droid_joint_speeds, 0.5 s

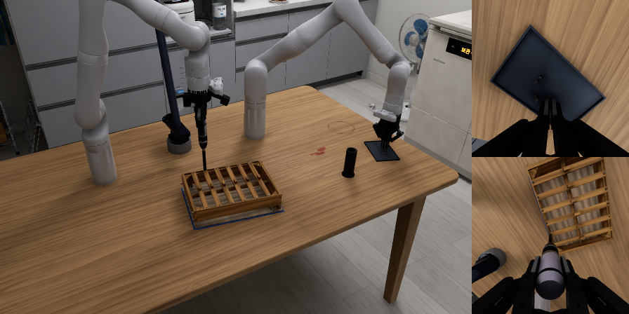R joints 64 14 14 101 -4 65 12, 295 -18 252, -1 1 -100, 87 -50 -1, 31. L joints -58 51 -18 84 19 47 106, 423 738 28, 0 0 -100, -95 -32 0, 2. Camera 1466 -515 955, -74 39 -55, 48 88 -1

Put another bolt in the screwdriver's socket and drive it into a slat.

[0.00, 0.00, 0.00, 0.00, 0.00, 0.00, 0.00, 0.75, 0.00, 0.00, 0.00, 0.00, 0.00, 0.00, 0.00, 1.00]
